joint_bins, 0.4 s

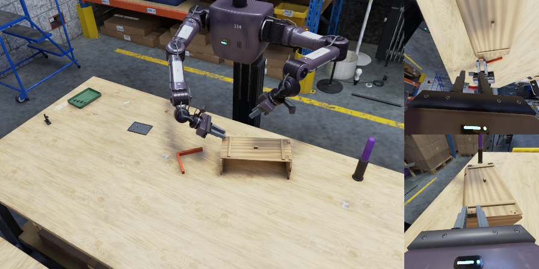R joints 79 -3 -104 36 -42 60 -143, 546 163 141, -36 79 -49, 92 40 -2, 21. L joints 106 74 -101 96 -72 39 35, 487 286 264, 6 -64 -76, 100 8 1, 30. Torso joints 710. Base. Camera 1619 728 1189, -64 -40 -65, -50 86 -4

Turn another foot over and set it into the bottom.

126 127 125 126 132 126 126 0 128 128 128 128 128 128 128 68 128 128 128 128
